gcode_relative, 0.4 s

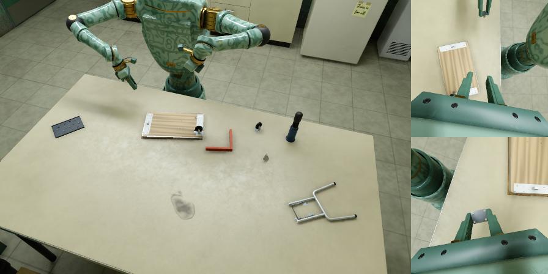R 417 -106 865, -7 40 -92, 85 50 16, 31. L 438 214 1024, -4 -47 -88, -99 16 -4, 31. Base. Camera 1450 644 1854, -62 -20 -76, -31 95 1

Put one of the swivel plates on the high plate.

T1 G91 G1 X8.5 Y32.2 Z29.7 A8.7 B-7.9 C9.9 S0.0
T2 G91 G1 X15.9 Y-53.7 Z6.8 A-14.0 B-2.0 C-3.4 S30.6
